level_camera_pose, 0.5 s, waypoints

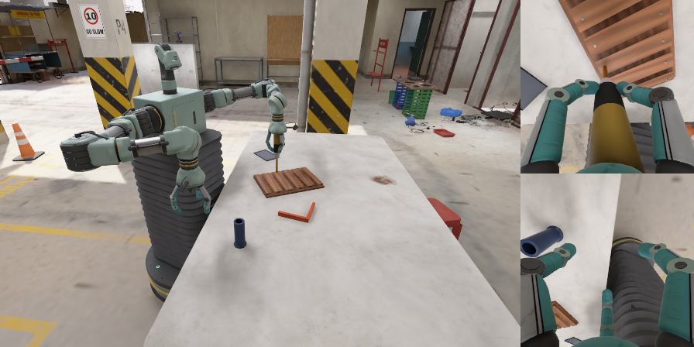R -229 533 780, -1 100 1, -84 -1 54, 96, tips 0 -56 147, 48 28 147, -49 28 147. L 88 543 1300, 2 100 -6, 42 -6 -91, 30, tips 0 23 145, 19 -10 145, -21 -13 146. Base. Camera 702, 0 47 88, 100 0 0
R443633445499600501416499554096t500500500i500500500m500500500 L522636575502600494542494409030t500500500i500500500m500500500 B500500500

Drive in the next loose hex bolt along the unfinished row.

R443633445498600501415498553096 L522637575501600494542494409016t500469481i463519471m539524469
